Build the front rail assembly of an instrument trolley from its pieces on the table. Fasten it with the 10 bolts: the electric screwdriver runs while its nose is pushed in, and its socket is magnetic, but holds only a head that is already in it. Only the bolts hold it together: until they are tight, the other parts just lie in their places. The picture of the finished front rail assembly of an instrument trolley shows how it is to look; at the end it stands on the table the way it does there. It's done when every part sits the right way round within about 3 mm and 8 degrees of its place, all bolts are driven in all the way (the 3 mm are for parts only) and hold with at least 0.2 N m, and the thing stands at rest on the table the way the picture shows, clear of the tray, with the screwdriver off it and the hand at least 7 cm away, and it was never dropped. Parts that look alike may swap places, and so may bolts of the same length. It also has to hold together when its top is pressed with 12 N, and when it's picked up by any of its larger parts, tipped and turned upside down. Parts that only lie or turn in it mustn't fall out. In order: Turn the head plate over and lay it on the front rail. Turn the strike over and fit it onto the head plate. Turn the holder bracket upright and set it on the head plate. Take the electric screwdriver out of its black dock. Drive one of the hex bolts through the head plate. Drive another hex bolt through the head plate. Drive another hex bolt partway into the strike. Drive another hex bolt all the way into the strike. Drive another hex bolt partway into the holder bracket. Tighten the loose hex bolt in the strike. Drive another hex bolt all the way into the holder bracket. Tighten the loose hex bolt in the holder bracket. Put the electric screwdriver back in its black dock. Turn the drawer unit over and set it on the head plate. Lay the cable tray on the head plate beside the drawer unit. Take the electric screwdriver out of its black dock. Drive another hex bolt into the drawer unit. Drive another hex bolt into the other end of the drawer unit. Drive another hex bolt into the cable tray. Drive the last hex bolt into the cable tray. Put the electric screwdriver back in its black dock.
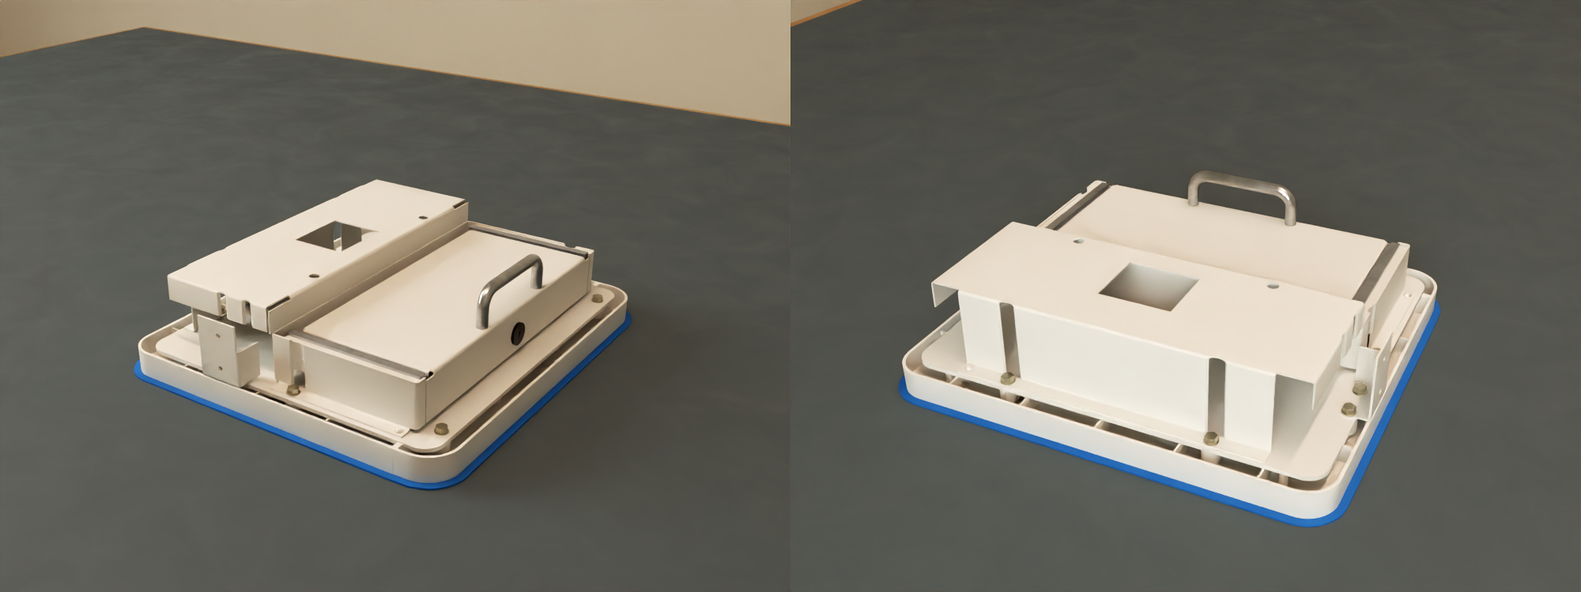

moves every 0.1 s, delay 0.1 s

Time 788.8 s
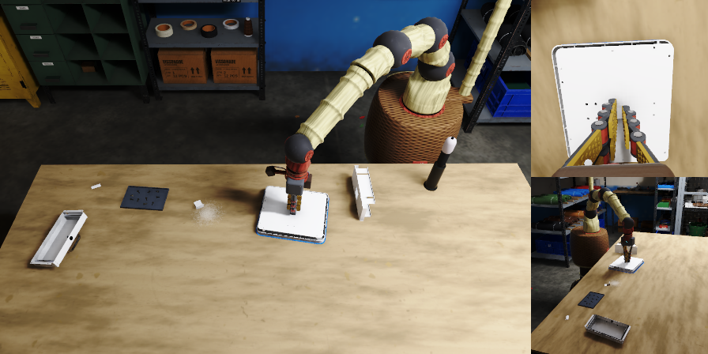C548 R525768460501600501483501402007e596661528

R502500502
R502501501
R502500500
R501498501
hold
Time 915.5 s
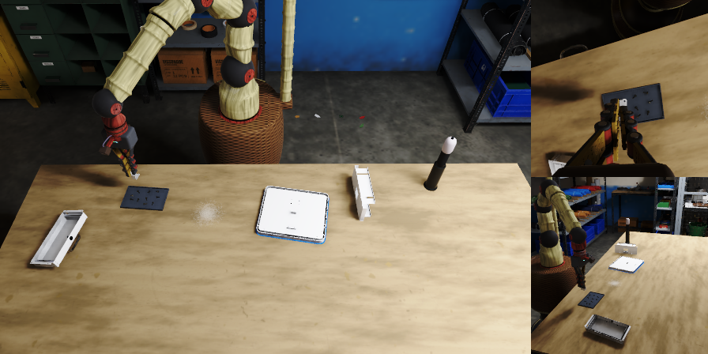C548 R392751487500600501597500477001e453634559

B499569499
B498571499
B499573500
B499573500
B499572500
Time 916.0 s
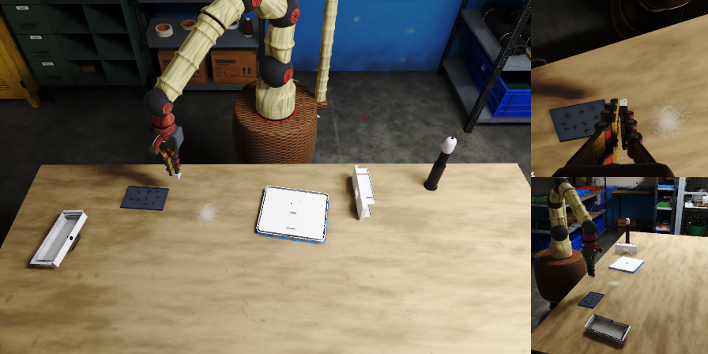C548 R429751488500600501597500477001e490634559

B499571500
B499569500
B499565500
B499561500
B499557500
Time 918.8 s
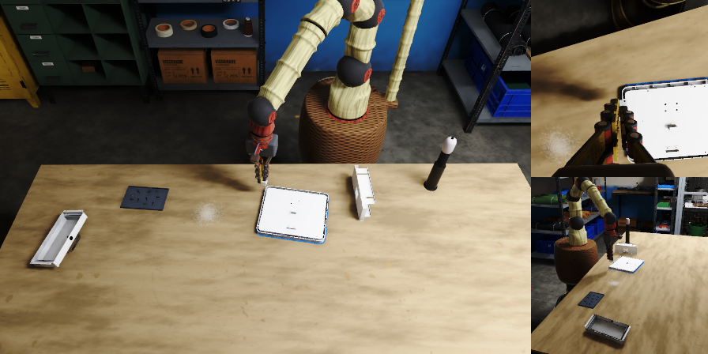C548 R499756483500600502598500479001e557637556

R501512483499498501500
R501512484499498500500
R501510486499498500500
R501505493
R501500498
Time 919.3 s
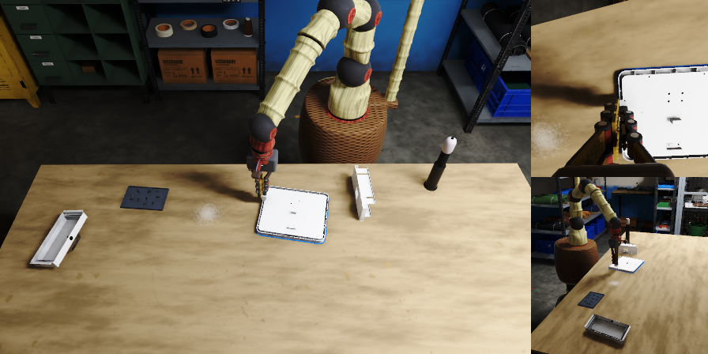C548 R499763474500600501598500482001e554642548

hold
hold
hold
hold
hold
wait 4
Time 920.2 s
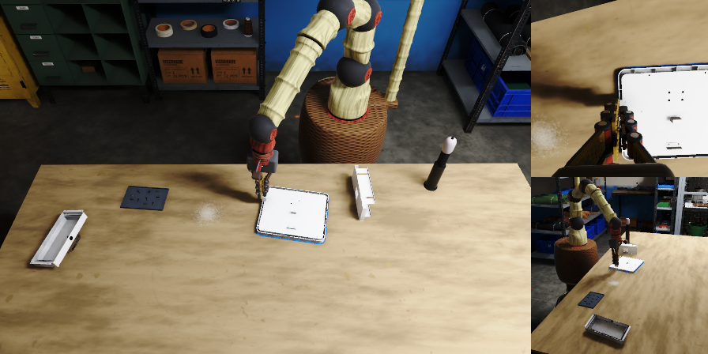C548 R499763474500600501598501482001e554642548

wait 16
R501499501
R500501501501500500500
R500503501
R501503500
R501502500
R501502501
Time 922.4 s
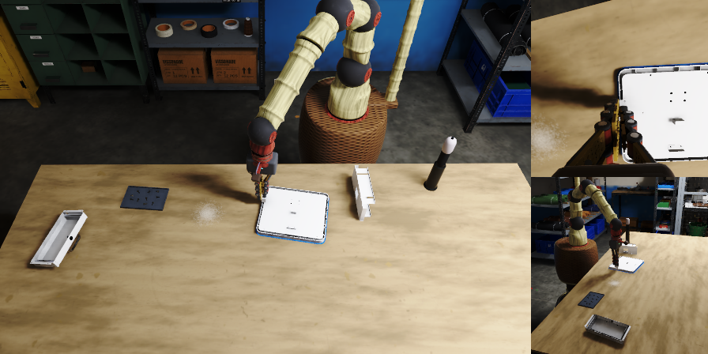C548 R499765473500600502598501482001e553643547

R501502501
R501502501
R501502501
R501498501
hold
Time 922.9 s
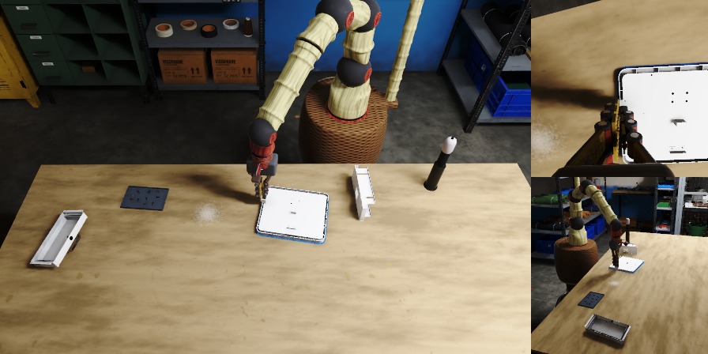C548 R499766473500600501598501482001e553643546

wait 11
R501499501
R501500501
R501498501
hold
hold
hold
hold
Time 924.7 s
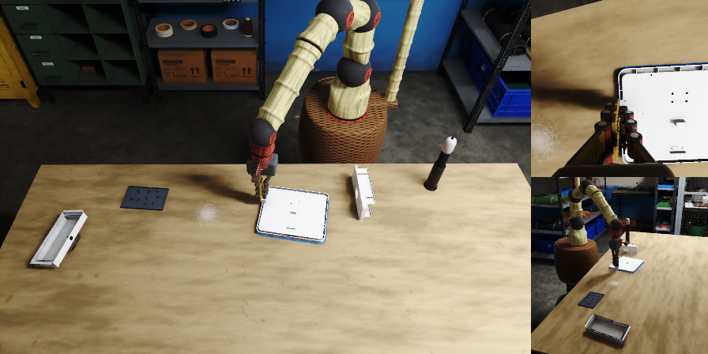C548 R499766473500600502598501482001e553643546

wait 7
R501498501500500500514
R501498501500500500506
hold
hold
hold
hold
hold
hold
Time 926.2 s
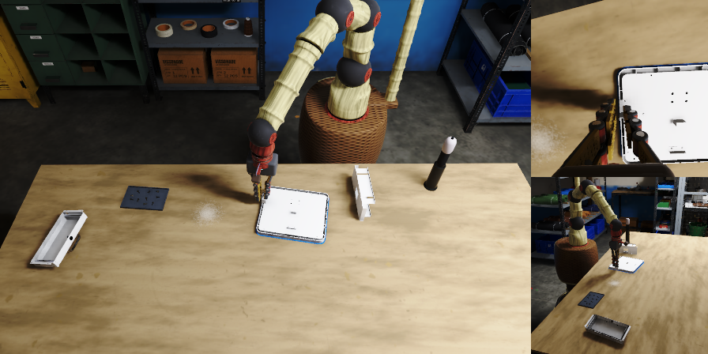C548 R499766473500600502598501482012e553643546

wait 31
R501495501
R501490501
R501485500
R501482501500499500503
R507479502500493499500
R515477503500486498508
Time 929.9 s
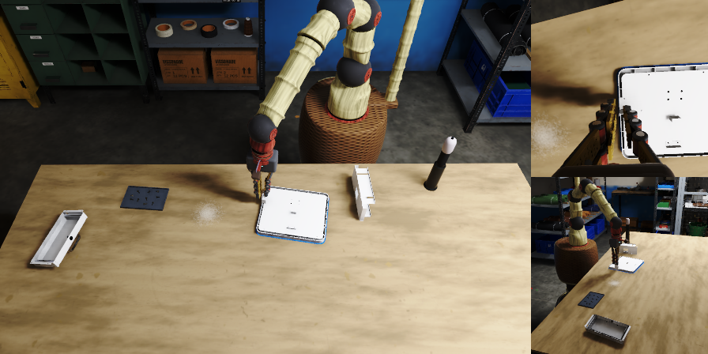C548 R499761473500600502598501483012e554641548

R523480504499477497500
R530486505498471496506
R533491505498467496500
R534491505497466496505
R534491506496467495500
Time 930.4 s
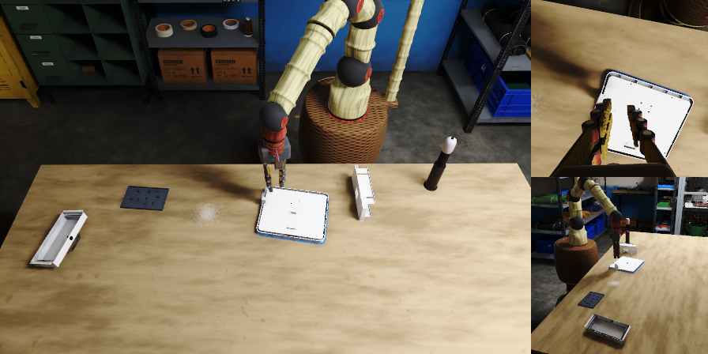C548 R512753475504600500596496526026e560636553

R534491506496467495506
R535492506496467495500
R535491506495467495504
R535491506494467495500
R535491505494467496504
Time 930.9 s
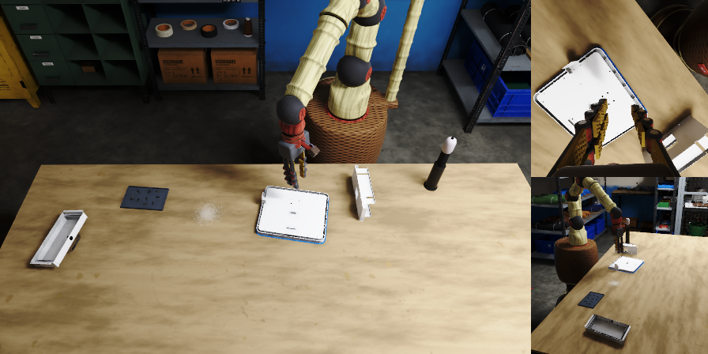C548 R530750478513599498563493578042e567632560

R534491505493467496500e511500511
R534491506492467495504
R534491508492467495500
R533490507492468496503
R534491506491468496500
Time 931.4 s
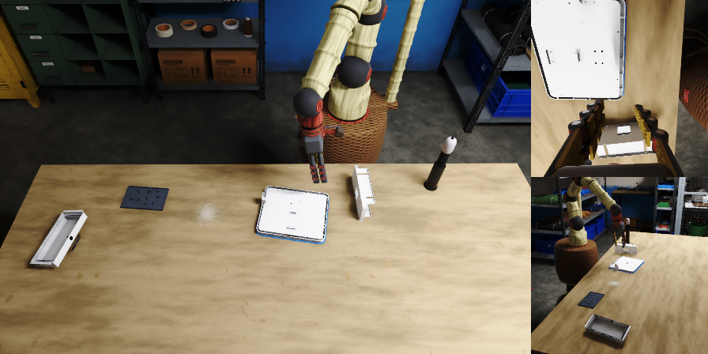C548 R549745481522597496506503600051e574630568

R534491505490468496500
R534491506490468496503
R534491505489468496506
R533491505488468497500
R533491505488469497500
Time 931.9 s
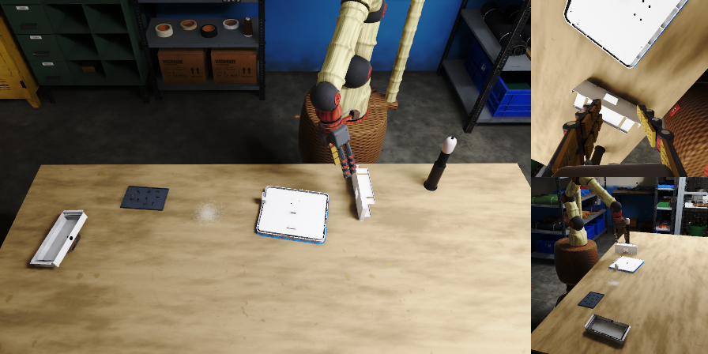C548 R567741484531595494449522584061e579629575

R533491505487469496500
R533492505487469496503
R533491506487469497500e506505512
R533489507486470497500
R533490508485470497500
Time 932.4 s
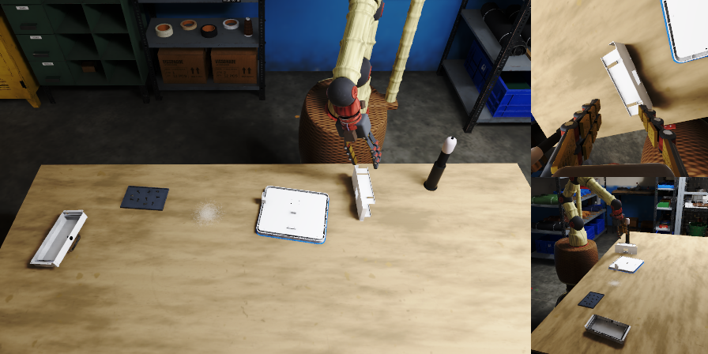C548 R585737487540592493415539535064e583629582

R533490506484470497500
R533491506484470497500
R533491506484470497500
R533491506483471497500
R534491505483471497500
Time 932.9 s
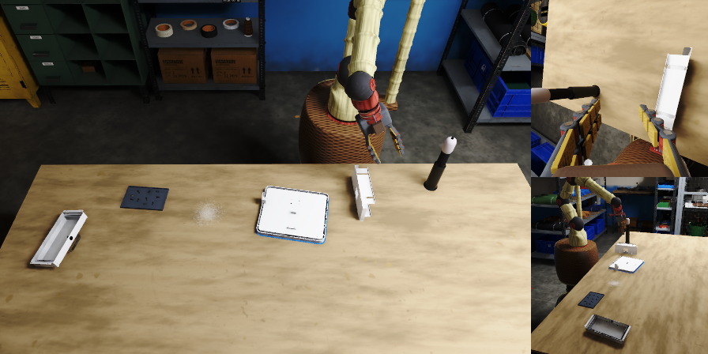C548 R603733491548587492415544473064e585631590

R534491506482471497500
R533491505482472497500
R533491506481472497500e500509510
R533490506480473498500
R533490506481474498500
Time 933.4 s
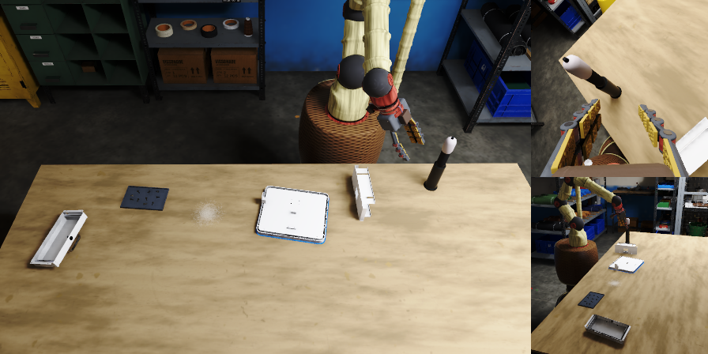C548 R622729494556583492445529421064e586633596

R531488504481475498500
R525492503484480498500
R517494503489485498500
R509496502494492498500
R502497501497497499500
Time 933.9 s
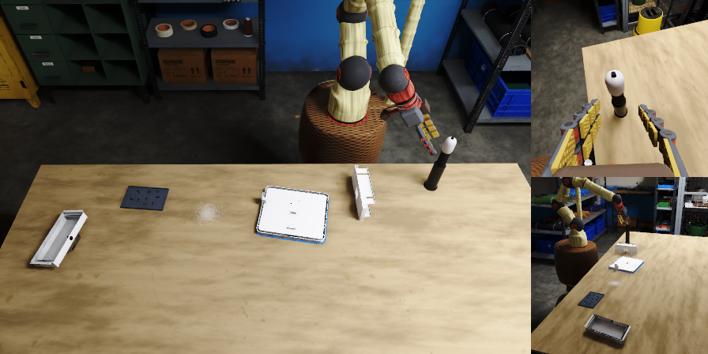C548 R636726496561579492483503402064e585636599

hold
hold
hold
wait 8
R500499501500500500497
R504504501
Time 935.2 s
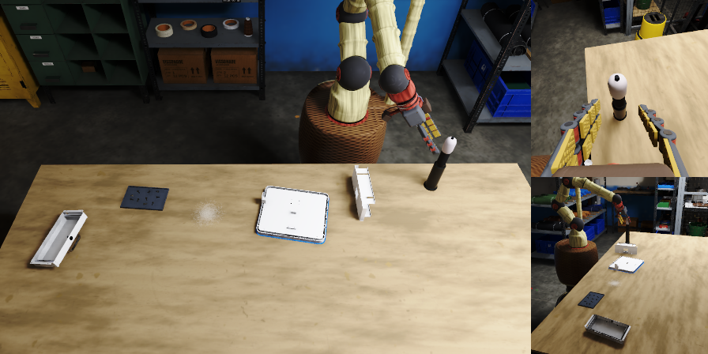C548 R637726496562578491485501401064e585636600

R509510500500500500493
R514516499
R516519498500501500495
R516520498
R515519498
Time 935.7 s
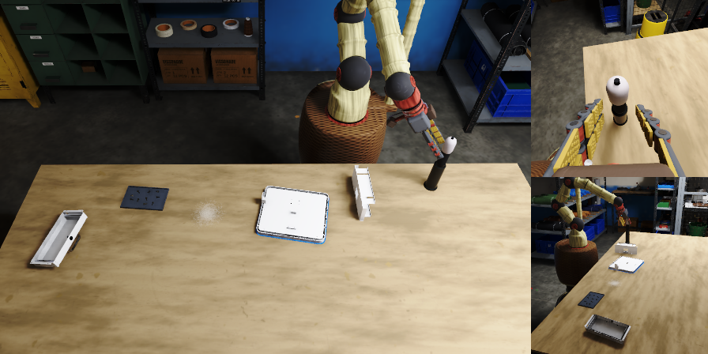C548 R643732495562578491485501401052e585637596

R514517499500500499500
R513514500
R508509500
R503503501500501500497
R499498501
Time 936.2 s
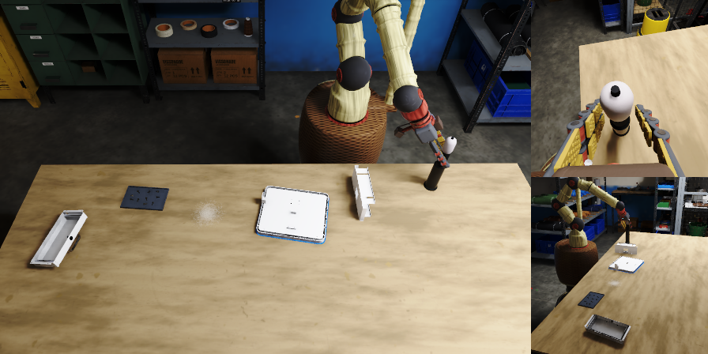C548 R650742494562578492485502401053e586639590

hold
R499498501499500499507
hold
hold
hold
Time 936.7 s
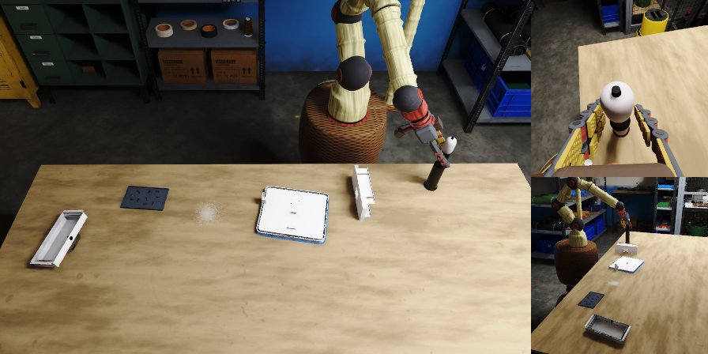C548 R650742494563578491484501401050e586639591

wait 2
R499498501500500500460
R499498501500500500460
R499499501500500500460
hold
R499498501500500500460
R499498501500500500460
hold
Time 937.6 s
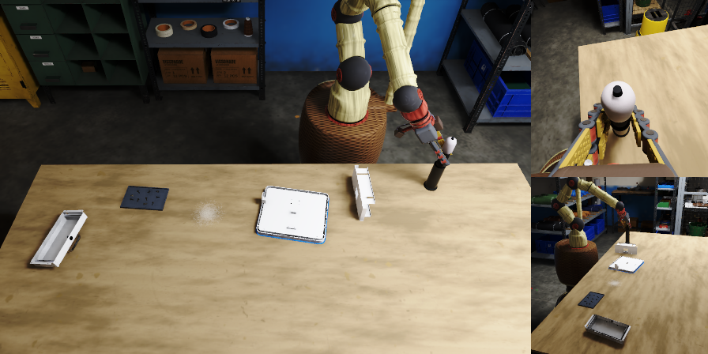C548 R650742494562578491484501401029e586639591

hold
hold
hold
hold
hold
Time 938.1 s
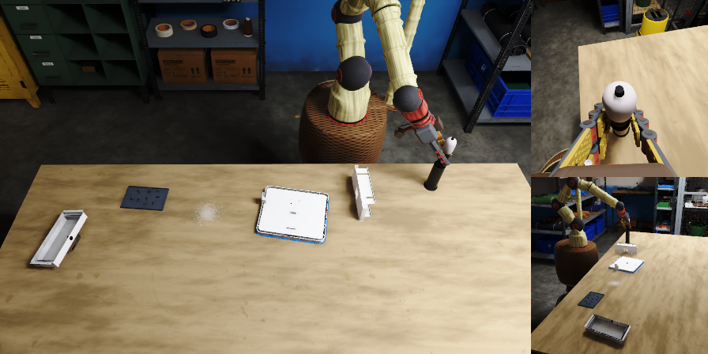C548 R650742494562578491484501401029e586639591

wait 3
R499498501
R499491500
R499481500
R499469501
R499461502
R499457502
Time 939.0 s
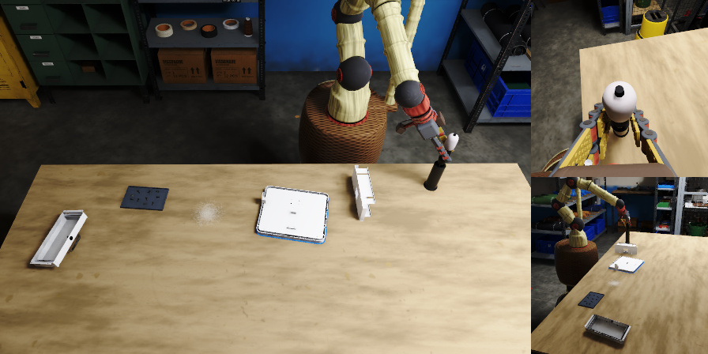C548 R650735494562578491484501401029e585638593

R499457501
R499459500
R500461500
R500468500
R499475501
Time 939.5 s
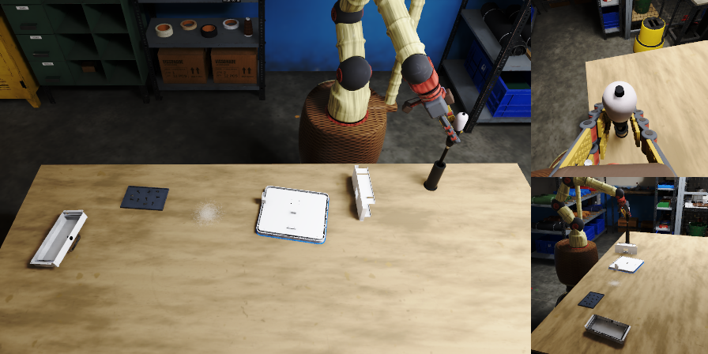C548 R650714495562578491484501401029e584633599

R499485501
R499492501
hold
hold
hold
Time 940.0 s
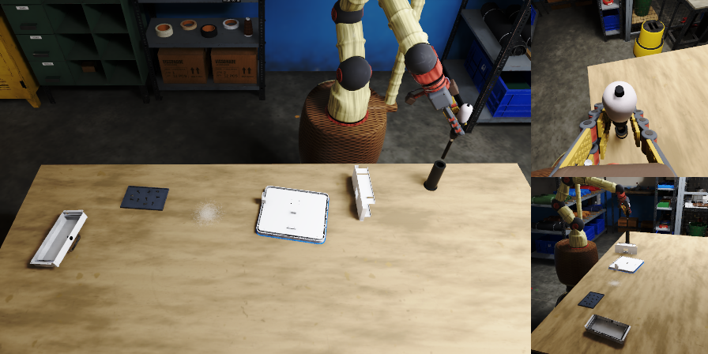C548 R650708494562578491484501401029e584632600

hold
hold
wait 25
R499493501
R499487501
R499483501
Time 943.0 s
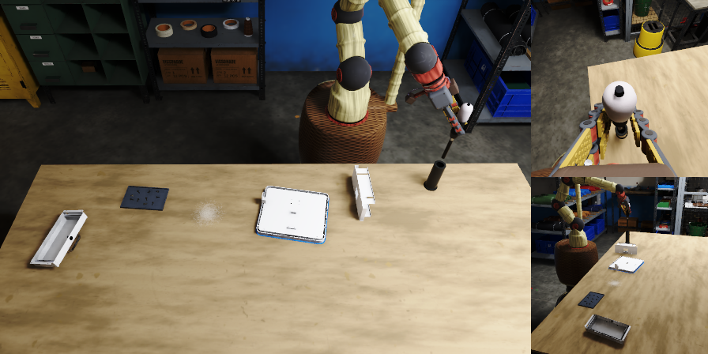C548 R651707494562578491484501401029e584632600

R499484501
R499489501
R499494501
hold
hold
hold
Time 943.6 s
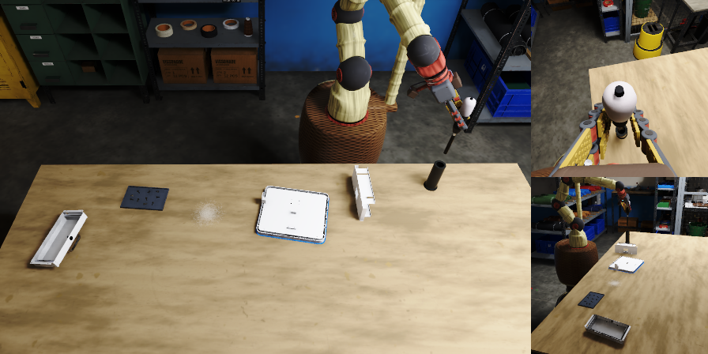C548 R651702494562578491484501401029e583631600

B500499500
B500495500
B500487500
B500478500
B501469500
B501462500
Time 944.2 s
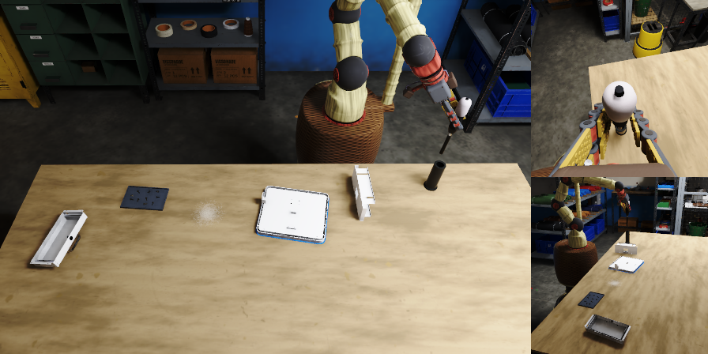C548 R646702494562578491484501401029e578631601

B501455500
B501448500
B501442500
B501437500
B501434500
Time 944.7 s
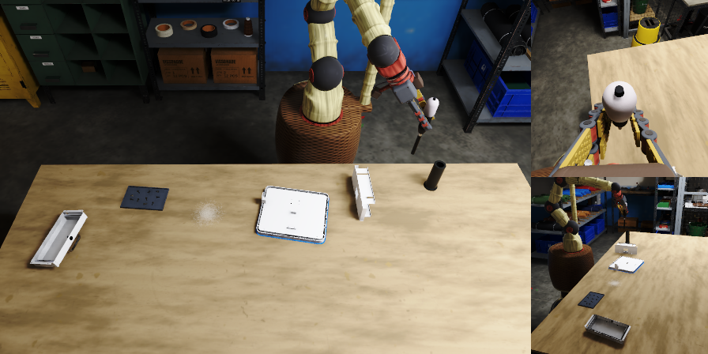C548 R620702494562578491484501401029e553631600

B501431500
B501429500
B501428500
B501428500
B501429500
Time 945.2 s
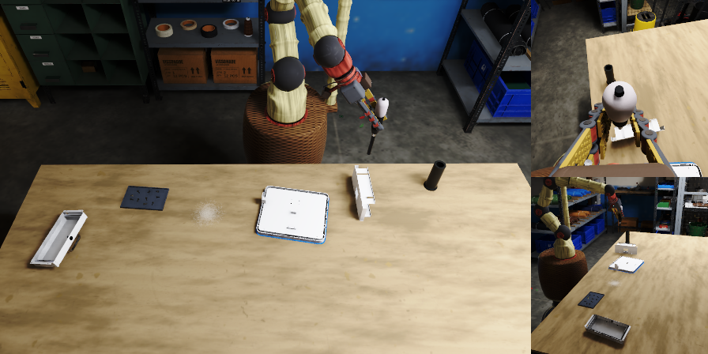C548 R583702493562578491484501401029e516631599

B501432500
B501435500
B501440500
B501445500
B501451500
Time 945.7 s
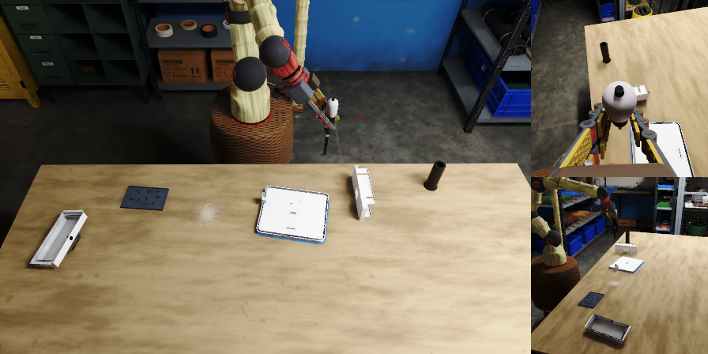C548 R548702493562578491484501401029e481631599

B500458500
B500466500
B500474500
B500482500
B500491500
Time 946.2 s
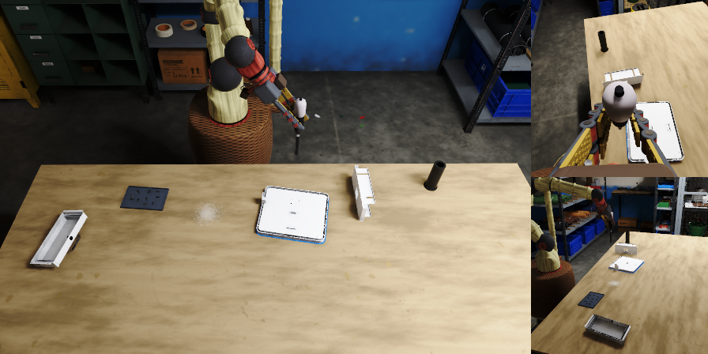C548 R526702492562578491484501401029e460631598

hold
hold
hold
hold
hold
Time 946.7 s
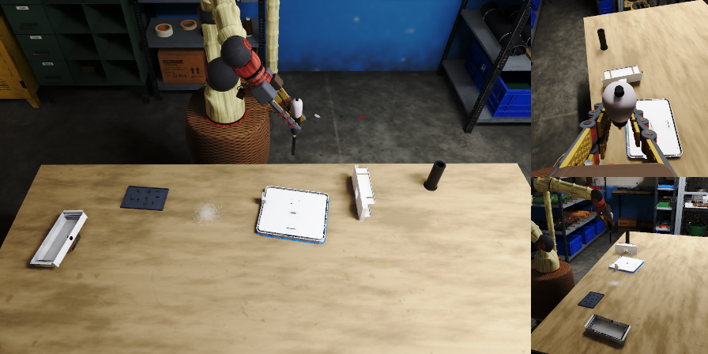C548 R525702492562578491484501401029e457631598

hold
hold
hold
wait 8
R493500499501502501500
R484502495504505502500
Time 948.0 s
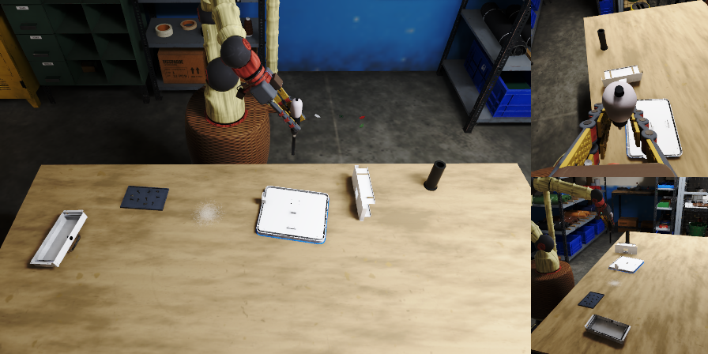C548 R525702492562578491484501401029e457631598

R473505492506508504500
R465508489508511506500
R460510488509513508500
R456512487509514508500
R454514487509515508500
